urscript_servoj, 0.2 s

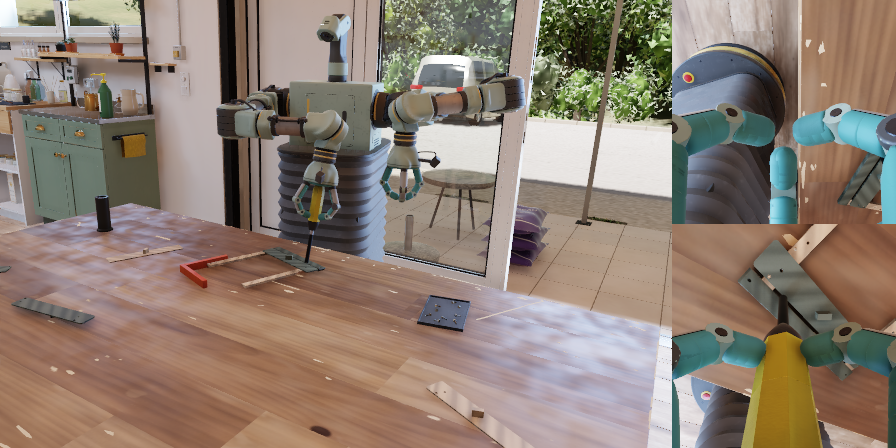R joints 87 -2 -90 91 -144 119 -23, 471 80 131, 19 -10 -98, -26 -96 5, 25, tips 0 -21 132, 18 9 132, -17 9 132. L joints 116 62 -116 131 -112 96 49, 367 291 176, 0 0 -100, 97 22 0, 14, tips 0 15 133, 13 -8 133, -13 -8 133. Torso joints 318. Base. Camera 1779 523 536, -92 -27 -29, -29 96 3
servoj([1.5250, -0.0274, -1.5727, 1.5865, -2.5051, 2.0685, -0.4044]) # right
rq_move(211) # right
set_thumb([0.000, -0.021, 0.132]) # right
set_index([0.018, 0.009, 0.132]) # right
set_middle([-0.017, 0.009, 0.132]) # right
servoj([2.0262, 1.0810, -2.0189, 2.2809, -1.9524, 1.6836, 0.8579]) # left
rq_move(229) # left
set_thumb([0.000, 0.015, 0.133]) # left
set_index([0.013, -0.008, 0.133]) # left
set_middle([-0.013, -0.008, 0.133]) # left
set_torso([0.318])
set_base([0.000, 0.000, 0.0000])

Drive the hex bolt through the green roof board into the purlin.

servoj([1.5176, -0.0246, -1.5734, 1.5854, -2.5066, 2.0632, -0.4040]) # right
rq_move(237) # right
set_thumb([0.000, -0.012, 0.127]) # right
set_index([0.005, 0.000, 0.122]) # right
set_middle([-0.005, 0.001, 0.123]) # right
servoj([2.0261, 1.0816, -2.0185, 2.2800, -1.9513, 1.6830, 0.8565]) # left
set_base([0.000, 0.000, -0.0002])
